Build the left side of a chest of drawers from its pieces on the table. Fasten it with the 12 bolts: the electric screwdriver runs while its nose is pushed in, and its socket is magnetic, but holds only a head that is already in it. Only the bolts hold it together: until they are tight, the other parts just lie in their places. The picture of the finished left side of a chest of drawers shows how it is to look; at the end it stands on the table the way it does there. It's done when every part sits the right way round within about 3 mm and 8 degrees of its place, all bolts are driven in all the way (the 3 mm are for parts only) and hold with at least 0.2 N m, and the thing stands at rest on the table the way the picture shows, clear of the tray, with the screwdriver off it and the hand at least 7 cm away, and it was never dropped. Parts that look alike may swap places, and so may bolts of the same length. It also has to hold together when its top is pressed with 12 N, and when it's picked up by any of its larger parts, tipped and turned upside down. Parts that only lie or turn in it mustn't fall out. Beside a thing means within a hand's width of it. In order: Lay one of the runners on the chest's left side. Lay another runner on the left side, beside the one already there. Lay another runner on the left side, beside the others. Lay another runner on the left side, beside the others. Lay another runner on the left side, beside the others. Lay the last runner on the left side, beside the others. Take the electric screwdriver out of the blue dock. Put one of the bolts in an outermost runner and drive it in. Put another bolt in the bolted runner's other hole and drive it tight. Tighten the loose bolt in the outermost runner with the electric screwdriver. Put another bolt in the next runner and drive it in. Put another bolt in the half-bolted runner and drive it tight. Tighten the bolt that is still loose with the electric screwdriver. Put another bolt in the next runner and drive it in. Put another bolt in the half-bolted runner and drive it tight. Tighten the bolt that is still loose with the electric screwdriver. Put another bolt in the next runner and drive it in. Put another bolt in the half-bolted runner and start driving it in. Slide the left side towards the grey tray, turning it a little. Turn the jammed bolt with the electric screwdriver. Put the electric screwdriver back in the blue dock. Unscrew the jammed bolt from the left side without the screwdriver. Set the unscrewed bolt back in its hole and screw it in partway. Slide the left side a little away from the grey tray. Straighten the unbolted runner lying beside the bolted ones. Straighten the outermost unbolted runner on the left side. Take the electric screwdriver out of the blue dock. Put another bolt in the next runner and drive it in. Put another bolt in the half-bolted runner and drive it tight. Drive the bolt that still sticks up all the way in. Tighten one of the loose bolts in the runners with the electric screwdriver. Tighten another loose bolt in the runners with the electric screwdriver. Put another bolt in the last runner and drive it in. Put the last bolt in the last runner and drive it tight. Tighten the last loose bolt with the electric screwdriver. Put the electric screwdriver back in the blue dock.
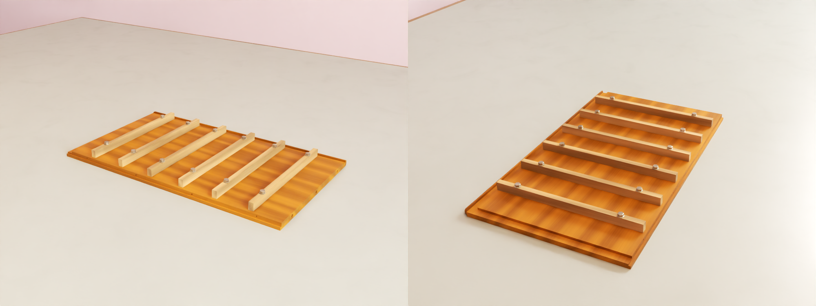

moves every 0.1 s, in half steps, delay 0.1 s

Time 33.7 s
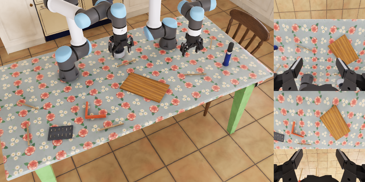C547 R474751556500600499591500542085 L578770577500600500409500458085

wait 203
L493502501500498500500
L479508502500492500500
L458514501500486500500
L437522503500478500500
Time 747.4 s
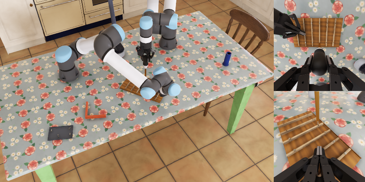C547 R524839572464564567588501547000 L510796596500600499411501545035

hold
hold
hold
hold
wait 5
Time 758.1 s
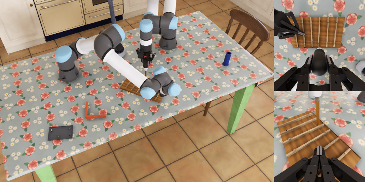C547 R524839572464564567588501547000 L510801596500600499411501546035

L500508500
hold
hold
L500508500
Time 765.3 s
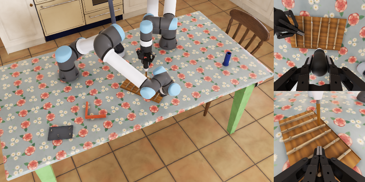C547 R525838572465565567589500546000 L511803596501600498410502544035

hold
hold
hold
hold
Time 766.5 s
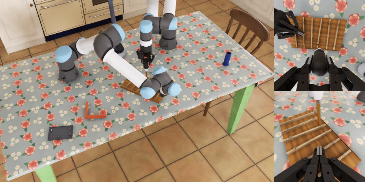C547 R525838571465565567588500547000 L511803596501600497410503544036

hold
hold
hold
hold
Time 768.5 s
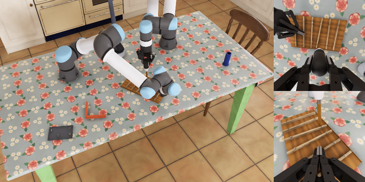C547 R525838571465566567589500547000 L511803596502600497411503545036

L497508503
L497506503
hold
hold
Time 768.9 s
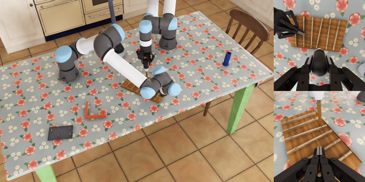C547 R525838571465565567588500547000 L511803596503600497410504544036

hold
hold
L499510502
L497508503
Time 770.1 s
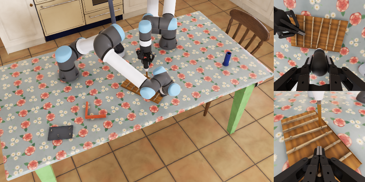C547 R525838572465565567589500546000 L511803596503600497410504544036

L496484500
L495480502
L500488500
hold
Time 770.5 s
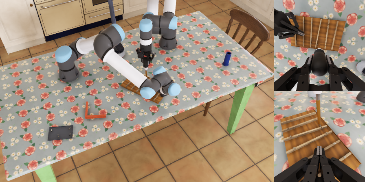C547 R525838572465565567589500546000 L510800596501600498411501546035

hold
hold
hold
hold
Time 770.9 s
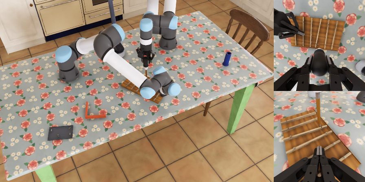C547 R525838572465565567589500546000 L510800596500600498411501545035

hold
hold
hold
hold
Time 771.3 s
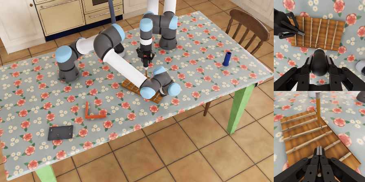C547 R525838572465565567589500546000 L510800596500600498411501545035

hold
hold
hold
hold
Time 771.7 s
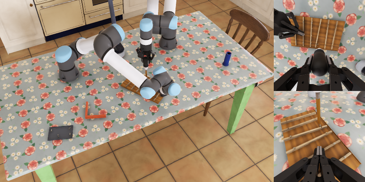C547 R525838572465565567589500546000 L510800596500600498411501545035

hold
hold
hold
hold
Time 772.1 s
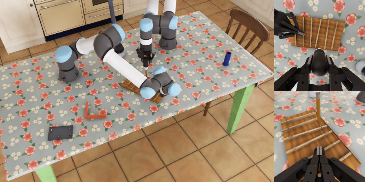C547 R525838572465565567589500546000 L510800596500600498411501545035

hold
hold
hold
hold
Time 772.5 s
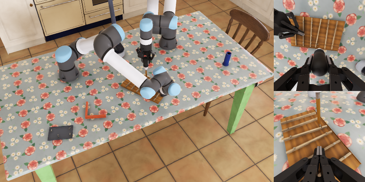C547 R525838572465565567589500546000 L510800596500600498411501545035

hold
hold
hold
hold
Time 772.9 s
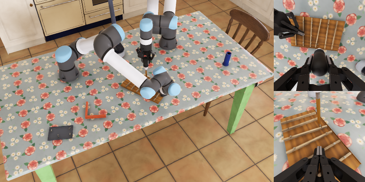C547 R525838572465565567589500546000 L510800596500600498411501545035

hold
hold
hold
hold
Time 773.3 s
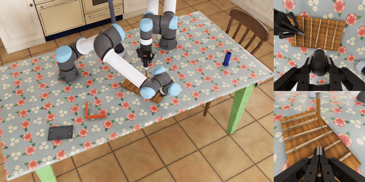C547 R525838572465565567589500546000 L510800596500600498411501545035

hold
hold
hold
hold
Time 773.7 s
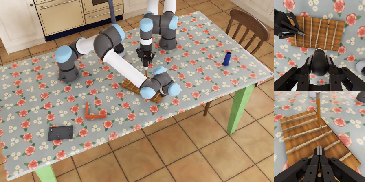C547 R525838572465565567589500546000 L510800596500600498411501545035

hold
hold
hold
hold
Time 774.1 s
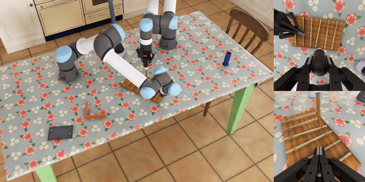C547 R525838572465565567589500546000 L510800596500600498411501545035

hold
hold
hold
hold
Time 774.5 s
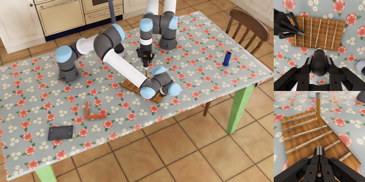C547 R525838572465565567589500546000 L510800596500600498411501545035

hold
hold
hold
hold
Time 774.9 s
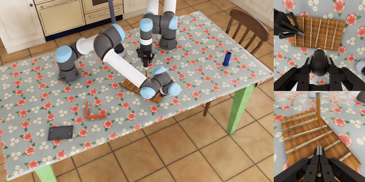C547 R525838572465565567589500546000 L510800596500600498411501545035

hold
L505498498
L512498497
L510498498
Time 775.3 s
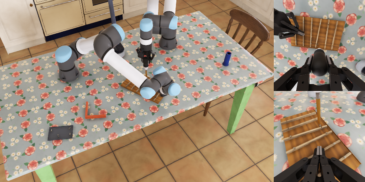C547 R525838572465565567589500546000 L511799596500600498411501545035

hold
L500498500
hold
hold
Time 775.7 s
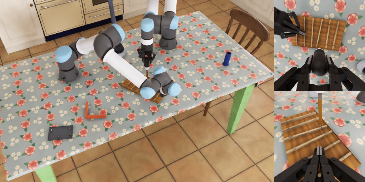C547 R525838572465565567589500546000 L512799596500600498411501545035

hold
hold
hold
hold
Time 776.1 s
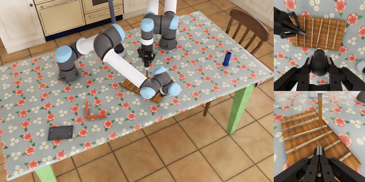C547 R525838572465565567589500546000 L512799596500600498411501545035

hold
hold
hold
hold
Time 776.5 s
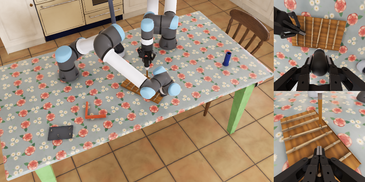C547 R525838572465565567589500546000 L512799596500600498411501545035

hold
hold
hold
hold
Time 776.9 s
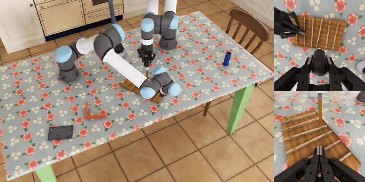C547 R525838572465565567589500546000 L512799596500600498411501545035

hold
hold
hold
hold
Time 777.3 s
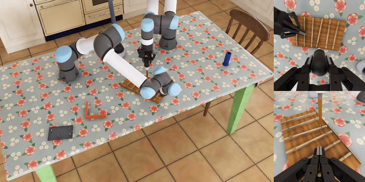C547 R525838572465565567589500546000 L512799596500600498411501545035

hold
hold
hold
hold
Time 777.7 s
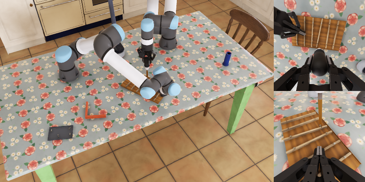C547 R525838572465565567589500546000 L512799596500600498411501545035

hold
hold
hold
hold
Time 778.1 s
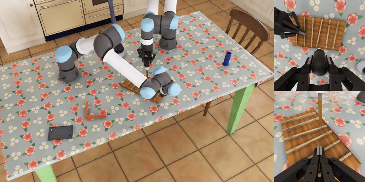C547 R525838572465565567589500546000 L512799596500600498411501545035

hold
hold
hold
hold
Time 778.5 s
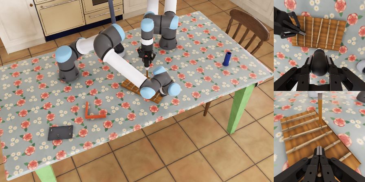C547 R525838572465565567589500546000 L512799596500600498411501545035

hold
hold
hold
hold
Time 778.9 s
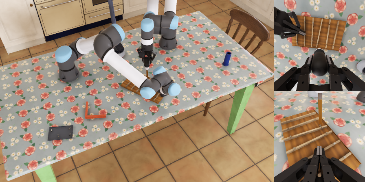C547 R525838572465565567589500546000 L512799596500600498411501545035

hold
hold
hold
hold
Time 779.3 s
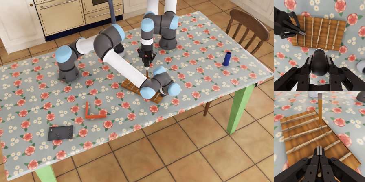C547 R525838572465565567589500546000 L512799596500600498411501545035

hold
hold
hold
hold
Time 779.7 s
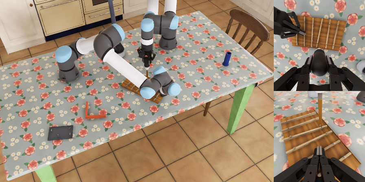C547 R525838572465565567589500546000 L512799596500600498411501545035

hold
hold
hold
hold
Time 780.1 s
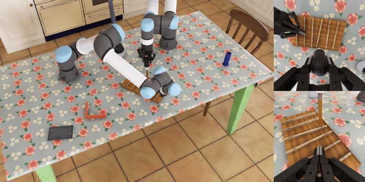C547 R525838572465565567589500546000 L512799596500600498411501545035

hold
hold
hold
hold
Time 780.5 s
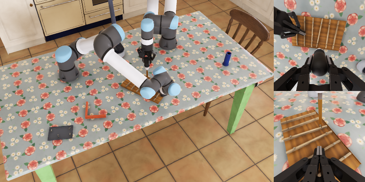C547 R525838572465565567589500546000 L512799596500600498411501545035

hold
hold
hold
hold
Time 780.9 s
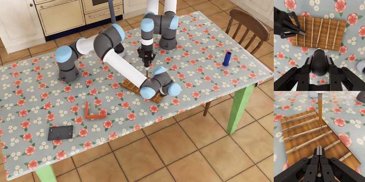C547 R525838572465565567589500546000 L512799596500600498411501545035

hold
hold
hold
hold
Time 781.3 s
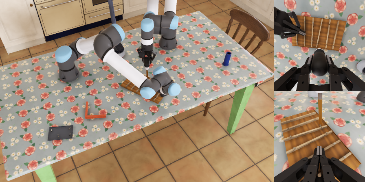C547 R525838572465565567589500547000 L512799596500600498411501545035

hold
hold
hold
hold
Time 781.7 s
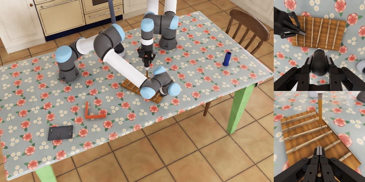C547 R525838572465565567589500547000 L512799596500600498411501545035

hold
hold
hold
hold
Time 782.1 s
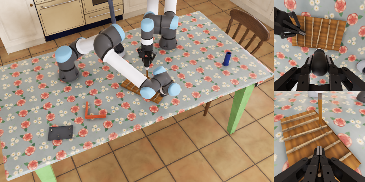C547 R525838572465565567589500547000 L512799596500600498411501545035

hold
hold
hold
hold
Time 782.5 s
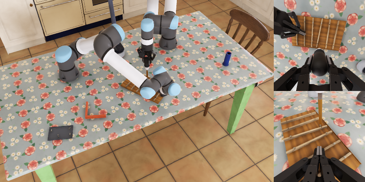C547 R525838572465565567589500547000 L512799596500600498411501545035

hold
hold
hold
hold
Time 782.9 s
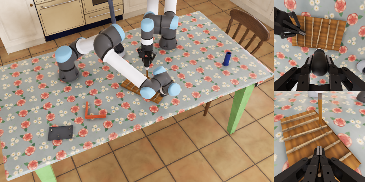C547 R525838572465565567589500547000 L512799596500600498411501545035

hold
hold
hold
hold
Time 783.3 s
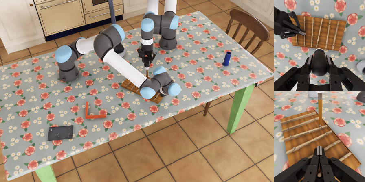C547 R525838572465565567589500547000 L512799596500600498411501545035

hold
hold
hold
hold
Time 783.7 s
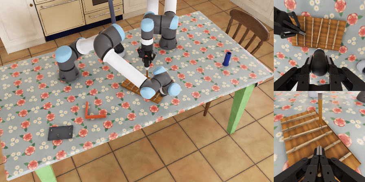C547 R525838572465565567589500547000 L512799596500600498411501545035

hold
hold
hold
hold
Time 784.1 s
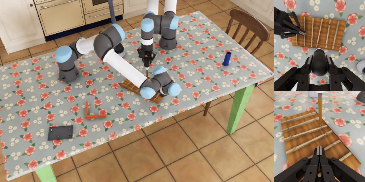C547 R525838572465565567589500547000 L512799596500600498411501545035

hold
hold
hold
hold
